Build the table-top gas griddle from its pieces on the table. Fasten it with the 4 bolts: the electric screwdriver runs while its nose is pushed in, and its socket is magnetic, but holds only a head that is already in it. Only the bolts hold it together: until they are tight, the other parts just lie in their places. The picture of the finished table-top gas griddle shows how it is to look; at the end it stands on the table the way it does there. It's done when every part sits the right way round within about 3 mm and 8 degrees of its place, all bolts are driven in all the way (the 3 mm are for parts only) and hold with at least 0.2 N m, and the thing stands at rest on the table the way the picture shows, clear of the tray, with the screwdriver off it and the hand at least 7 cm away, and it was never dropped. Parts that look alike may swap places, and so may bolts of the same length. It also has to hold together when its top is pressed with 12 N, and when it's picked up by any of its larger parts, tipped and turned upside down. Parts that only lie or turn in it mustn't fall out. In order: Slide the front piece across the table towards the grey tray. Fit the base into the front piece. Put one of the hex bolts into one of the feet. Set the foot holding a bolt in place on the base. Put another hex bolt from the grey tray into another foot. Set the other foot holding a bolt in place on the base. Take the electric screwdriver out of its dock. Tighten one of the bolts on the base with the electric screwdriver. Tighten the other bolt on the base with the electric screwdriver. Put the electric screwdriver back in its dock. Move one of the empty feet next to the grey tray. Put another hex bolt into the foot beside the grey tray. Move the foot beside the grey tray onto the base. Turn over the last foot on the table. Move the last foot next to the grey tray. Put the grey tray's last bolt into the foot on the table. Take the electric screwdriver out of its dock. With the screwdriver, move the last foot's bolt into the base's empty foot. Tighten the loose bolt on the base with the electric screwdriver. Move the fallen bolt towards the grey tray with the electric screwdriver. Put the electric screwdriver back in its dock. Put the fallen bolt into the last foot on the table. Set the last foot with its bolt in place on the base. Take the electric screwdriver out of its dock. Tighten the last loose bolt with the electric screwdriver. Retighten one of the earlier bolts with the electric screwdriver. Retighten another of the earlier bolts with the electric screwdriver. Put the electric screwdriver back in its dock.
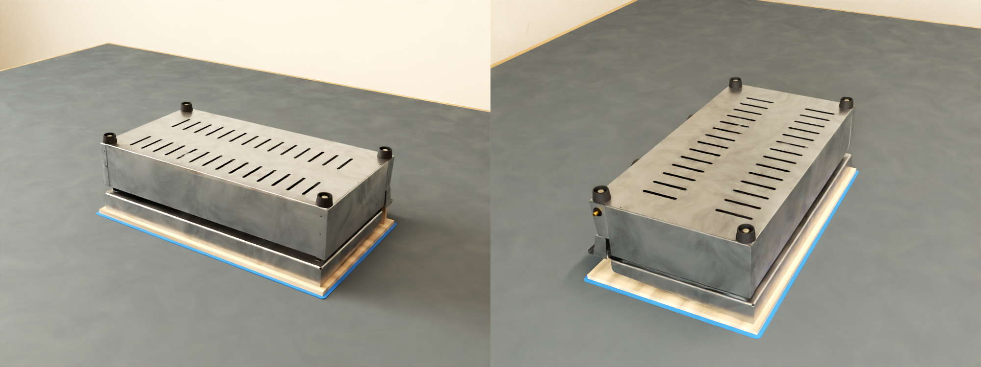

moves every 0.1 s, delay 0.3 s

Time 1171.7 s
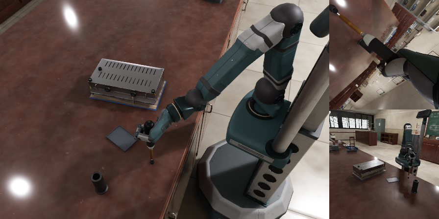C551 R473683380403518519484516403000t536565602i520536572m505536570e591613430

Ri502507481
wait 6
Rt497510494
hold
hold
hold
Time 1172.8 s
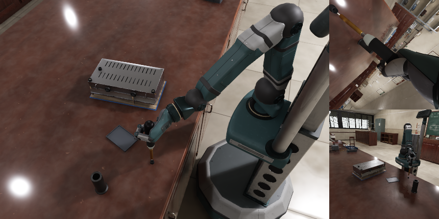C551 R473683380403518519484516403000t536565602i520536572m506536570e591613430

hold
hold
hold
Ri501507481
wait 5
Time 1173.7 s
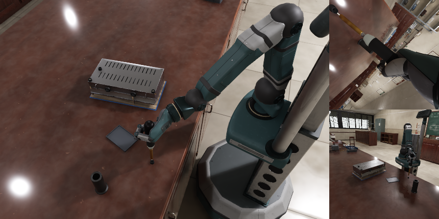C551 R473683380403518519484516403000t536565603i520536572m505536570e591613430

hold
hold
hold
hold
hold
Rt498510493
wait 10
Ri502507481
hold
hold
hold
hold
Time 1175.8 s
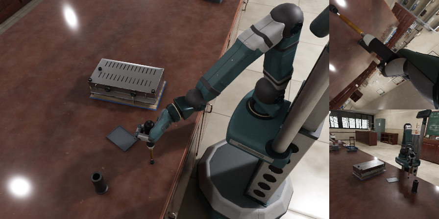C551 R473683380403518519484516403000t536565602i520536572m506536570e591613430

hold
hold
Rm500509481
hold
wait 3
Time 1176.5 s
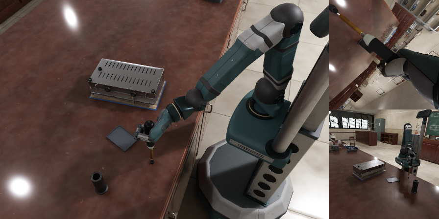C551 R473683380403518519484516403000t536565602i520536572m505536570e591613430

hold
hold
hold
Rm501509481
hold
hold
Ri501507481
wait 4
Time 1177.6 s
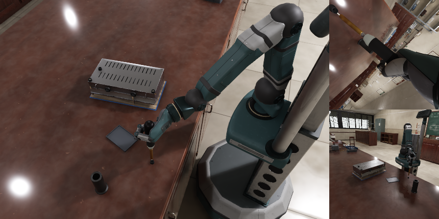C551 R473683380403518519484516403000t536565602i520536572m505536570e591613430

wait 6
Rm501509482
R500496500i502507481
R499487500
R497477503500501499500
R493472511500503498500
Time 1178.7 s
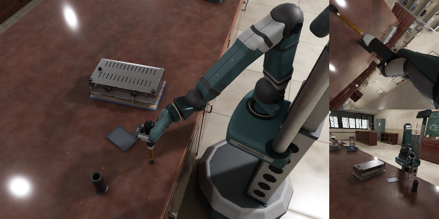C551 R473683380403518519484516403000t536565602i520536572m506536570e591613430

R488474522500505498500
R482481533500508499500
R479489541500509500500
R477493545500510500500
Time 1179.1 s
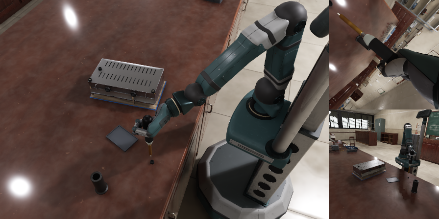C551 R471674383404519521482516403000t536565602i520536572m506536570e595612433

R476493546499510499500
R475492547499510499500
R475490548500510500500
R477490548500510500500
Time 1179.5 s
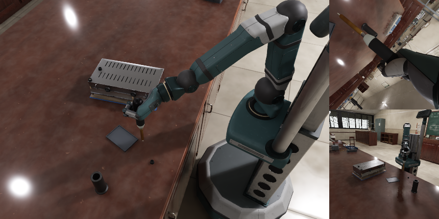C551 R462670400408519533470516406000t536565602i520536572m506536570e593613434

R478491548500510500500
R478492548500510499500
R477493549500510499500i501507481
R477493549500509500500m500509482
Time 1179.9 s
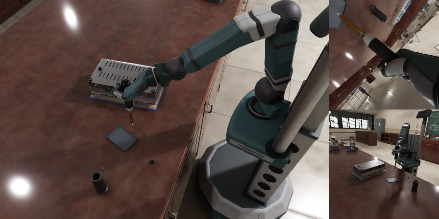C551 R452666419413519546457516411000t536565602i520536572m506536570e589613435

R478494548500509500500
R478494547500509500500
R478493548500508500500
R478492548500508500500
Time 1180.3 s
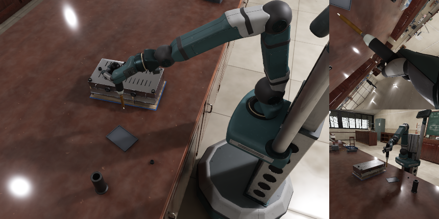C551 R442663441421519558445516418000t536565602i519536572m505535570e582615437

R478491547499508500500
R478492546499508499500
R477494546500507499500
R476494548500507500500i502507481
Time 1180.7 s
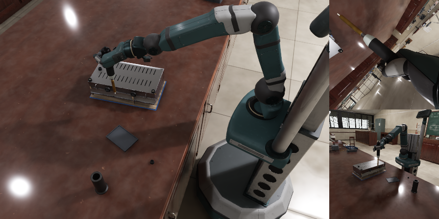C551 R434661458427519565437516424000t536565602i519536572m505535570e573618440

R476494548500507500500
R478493548500507500500
R480494545500506500500m501509482
R482498539500505500500
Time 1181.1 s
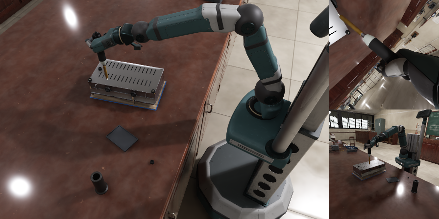C551 R424658477434519573429516431000t536565602i520536572m505535570e563623445

R486504528500504500500
R493510514
R498512504
hold
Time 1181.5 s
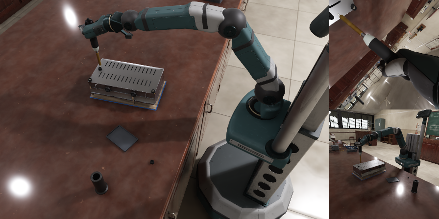C551 R416657496440519578424517437000t536565602i520536572m506535570e554630451

R501502500499500500500
hold
hold
hold
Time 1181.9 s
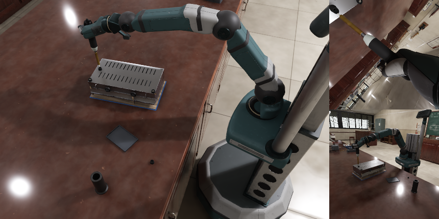C551 R415661497441519578423516438000t536565602i520536572m506535570e553631452

hold
hold
hold
hold
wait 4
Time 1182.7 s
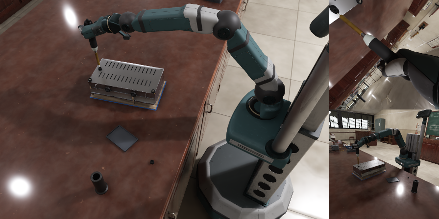C551 R416661497441519578423516438000t536565602i520536572m506535570e553631452

hold
hold
hold
hold
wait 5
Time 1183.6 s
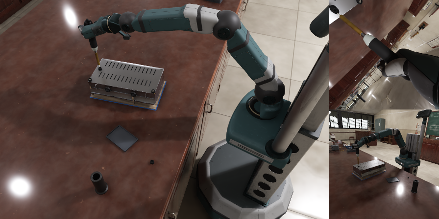C551 R416661497441519578423516438000t536565602i520536572m506535570e553631452

Rm500509482
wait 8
Rm501509482
hold
hold
hold
hold
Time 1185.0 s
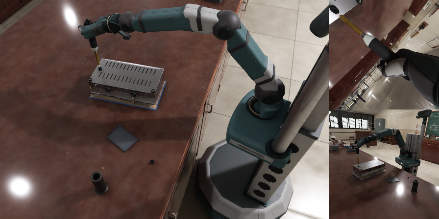C551 R416661497441519578423516438000t536565602i520536572m506535570e553631452

hold
hold
hold
hold
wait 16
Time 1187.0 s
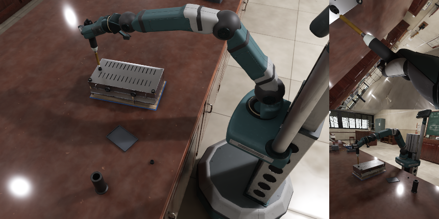C551 R416661497441519578423516438000t536565602i520536572m506535570e553631452

hold
hold
hold
hold
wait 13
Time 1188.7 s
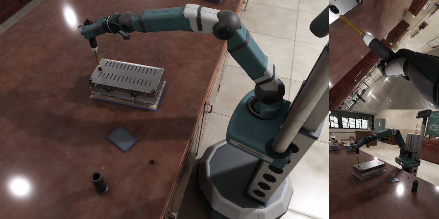C551 R416661497441519578423516438000t536565602i520536572m506535570e553631452

hold
hold
Ri503507482
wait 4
Ri502507481
hold
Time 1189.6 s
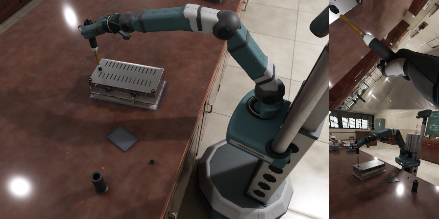C551 R416661497441519578423516438000t536565602i520536572m506535570e553631452

hold
Rm500509483
hold
hold
Ri501508482
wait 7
R500501499
R500505498
R501507498
hold
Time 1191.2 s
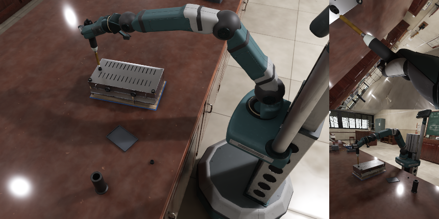C551 R416661497441519578423516438000t536565602i519536572m505535570e553631452

R501500499i502507481
hold
hold
hold
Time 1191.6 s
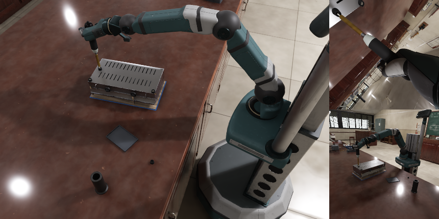C551 R416663497441519578423516438000t536565602i520536572m505535570e553631452

hold
hold
hold
hold
hold
Rm501509483
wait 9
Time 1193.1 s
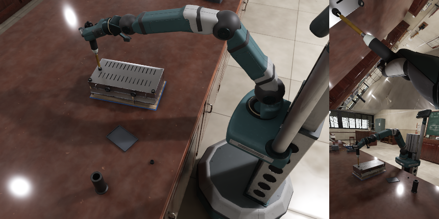C551 R416663497440519578423516438000t536565602i520536572m506535570e553631451

hold
hold
hold
hold
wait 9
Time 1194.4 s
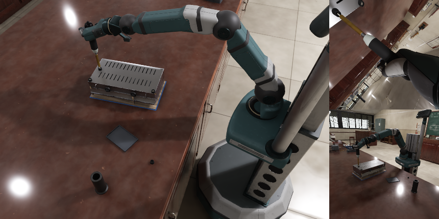C551 R416663497440519578423516438000t536565602i520536572m506535570e553631451

hold
hold
hold
hold
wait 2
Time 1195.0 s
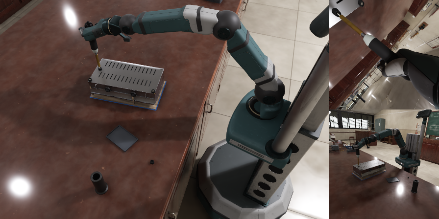C551 R416663497440519578423516438000t536565602i520536572m506535570e553631451

hold
Ri503507482
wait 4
Rt498510494i502508482
hold
hold
hold
Rm500509482
hold
Ri501508482
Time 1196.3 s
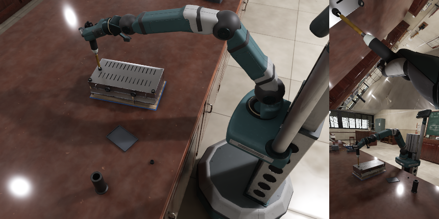C551 R416663497440519578423516438000t536565602i520536572m505535570e553631451

hold
hold
hold
hold
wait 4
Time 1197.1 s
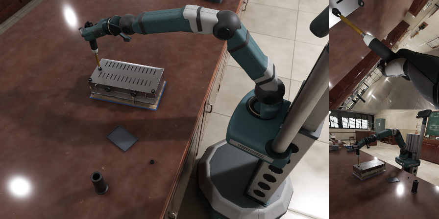C551 R416663497440519578423516438000t536565602i520536572m505535570e553631451

hold
hold
hold
Ri502507482
hold
hold
hold
Rt497510493
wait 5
Rm501510483
hold
hold
Rt498509494
hold
hold
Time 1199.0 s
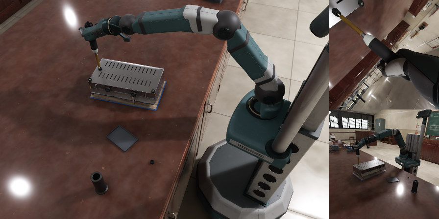C551 R416663497440519578423516438000t536565602i520536572m506535570e553631451

hold
hold
hold
hold
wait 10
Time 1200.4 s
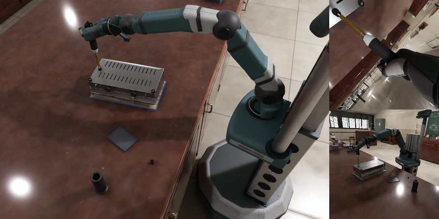C551 R416663497440519578423516438000t536565602i520536572m506535570e553631451

hold
hold
hold
hold
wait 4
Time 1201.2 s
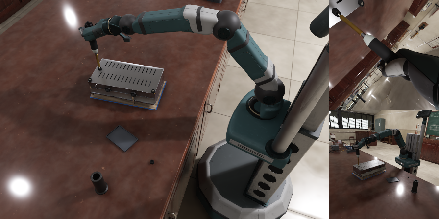C551 R416663497440519578423516438000t536565602i520536572m506535570e553631451

Rm500509483
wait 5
R500500499
R501501499
R501501499
R500501499499500500500i503507481
hold
R499501500
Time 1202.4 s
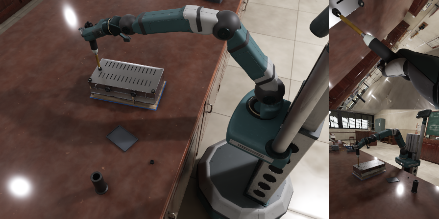C551 R416663497440519578423516438000t536565602i520536572m505535570e553631451

R500501500
hold
hold
Ri502507481
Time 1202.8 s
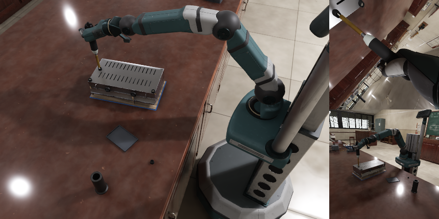C551 R416664497440519578423516438000t536565602i520536572m505535570e552632452

hold
hold
hold
hold
Rm501509483
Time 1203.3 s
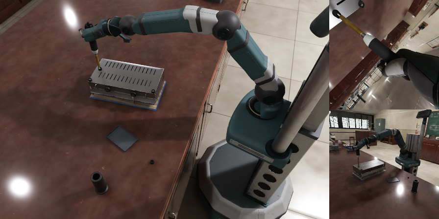C551 R416664496441520578423516438000t536565602i520536572m505535570e552632451

hold
hold
hold
hold
hold
hold
hold
hold
hold
Ri501508482
hold
hold
hold
hold
hold
Ri502507482
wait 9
Ri503507482
hold
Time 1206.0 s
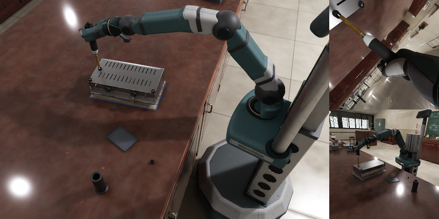C551 R416664496441520578424516438000t536565602i520536572m505535570e552632451

hold
hold
hold
hold
hold
hold
hold
hold
Ri502507482
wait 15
R500499501
R501498501
Ri501508481
hold
hold
hold
hold
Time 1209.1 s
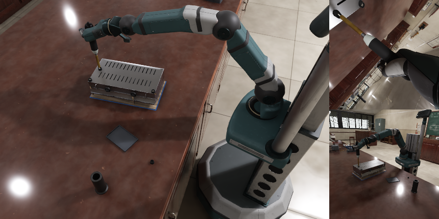C551 R416664497441520578423516438000t536565602i519536572m506535570e553631452

hold
hold
hold
Ri502507482
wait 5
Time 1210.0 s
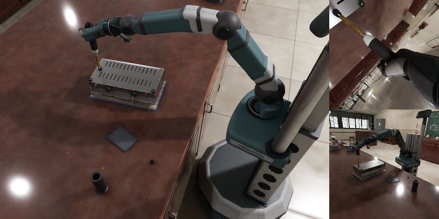C551 R416663497441519578423516438000t536565602i520536572m506535570e553631452

hold
hold
hold
hold
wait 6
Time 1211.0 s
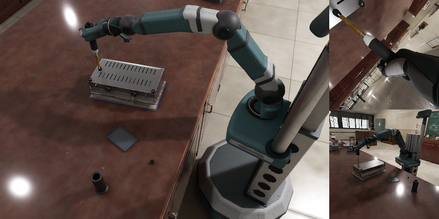C551 R416663497441519578423516438000t536565602i520536572m506535570e553631452

R501499500
R502499500
hold
Ri502507482
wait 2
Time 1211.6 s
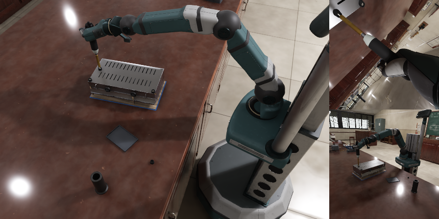C551 R416663497441519578423516438000t536565602i520536572m506535570e553631451

hold
hold
hold
hold
Rm500509483
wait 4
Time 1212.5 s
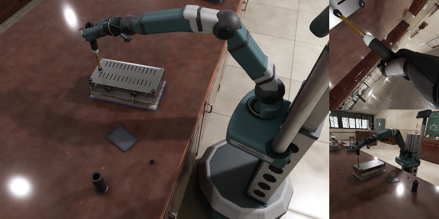C551 R416663497441519578423516438000t536565602i520536572m505535570e553631451

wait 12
Ri503507482
hold
hold
hold
Rm501510483
hold
hold
Ri502507482
hold
hold
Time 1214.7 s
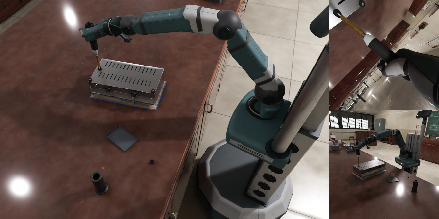C551 R416663497441519578423516438000t536565602i520536572m506535570e553631451

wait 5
Ri501508481
hold
hold
Rt497509494
hold
hold
hold
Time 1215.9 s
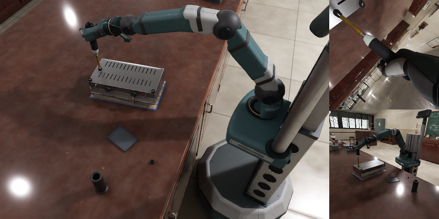C551 R416663497441519578423516438000t536565602i519536572m506535570e553631451

hold
hold
Rm500509483
hold
Ri502507482
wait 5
R500500499i503507482
R500501499
hold
hold
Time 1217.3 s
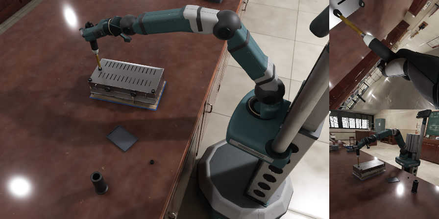C551 R416664497441519578423516438000t536565602i520536572m505535570e553631451

Rt498509494
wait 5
Ri502508482
hold
Rm501510483
hold
hold
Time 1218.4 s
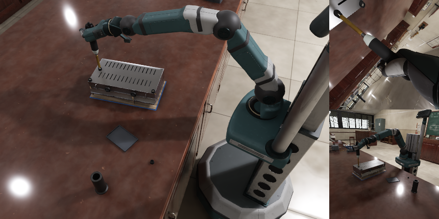C551 R416664497441519578423516438000t536565602i520536572m505535570e553631451

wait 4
R501500500
R501500503
R501500507499501500500
R500499510
R500499510500501499500i501508481
R501498509500501499500
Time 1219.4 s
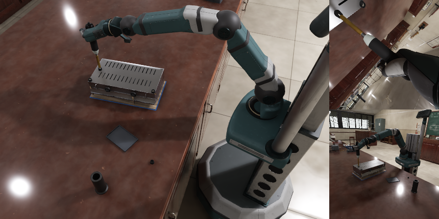C551 R416664498441519578423516438000t536565602i520536572m506535570e553631452

R502499509499501500500
R502499510499502500500
R502500510
R502499510
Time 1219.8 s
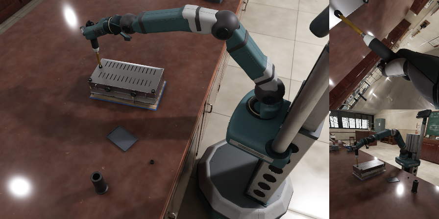C551 R416664502443519580422516440000t536565602i519536572m506535570e552632453

R502499509500501500500
R501499509500501500500
R501499509499501500500i502508482
R501499509499501499500
